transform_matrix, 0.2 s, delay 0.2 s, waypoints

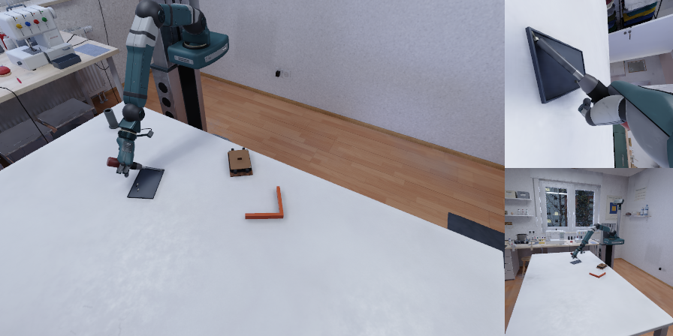R 185 -708 32, -36 -42 -83, 72 -70 5, 0, tips 35 65 102, 20 40 65, 6 40 64. Base. Camera 942 -1101 780, -31 63 -71, 89 46 2
matrix: 0.600 0.717 -0.355 0.185 0.581 -0.696 -0.421 -0.708 -0.549 0.047 -0.834 0.032; gripper: 0.000; thumb: 0.035 0.065 0.102; index: 0.020 0.040 0.065; middle: 0.006 0.040 0.064
base: 0.000 0.000 0.000

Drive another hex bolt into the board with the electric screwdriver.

matrix: 0.599 0.716 -0.358 0.186 0.576 -0.696 -0.429 -0.705 -0.556 0.050 -0.829 0.030; thumb: 0.034 0.066 0.102; index: 0.021 0.049 0.059; middle: 0.006 0.044 0.060
base: 0.001 0.000 0.000
